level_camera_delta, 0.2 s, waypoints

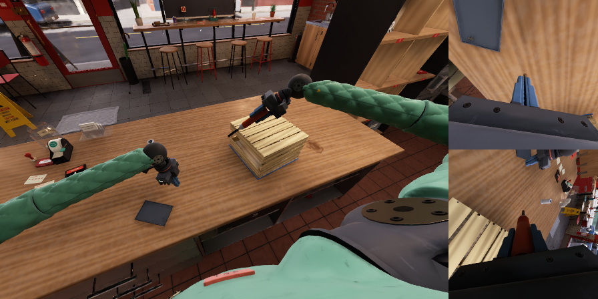R 138 423 598, -71 70 3, -70 -71 5, 30. L -225 664 411, 20 98 -3, 16 -1 99, 2. Base. Head -21 46. Camera 1521, 0 72 69, 100 0 0

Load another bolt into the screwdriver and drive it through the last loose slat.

R500499500500500500491 L523487523489456495498 B500500500
